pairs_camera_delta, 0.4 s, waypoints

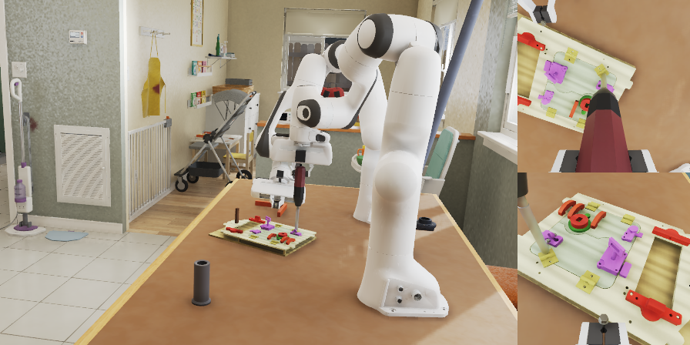R 63 118 1853, -16 69 -71, -99 -14 9, 2. L 138 0 1701, -5 97 22, 99 8 -15, 34. Camera 590, 4 -98 -22

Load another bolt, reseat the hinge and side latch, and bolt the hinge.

R: position x=+1 y=+23 z=-23 rotation rx=-2.4 ry=+3.1 rz=-3.4 grip=-2 | L: position x=+0 y=-2 z=+1 rotation rx=+0.0 ry=+0.1 rz=-0.3 grip=-34
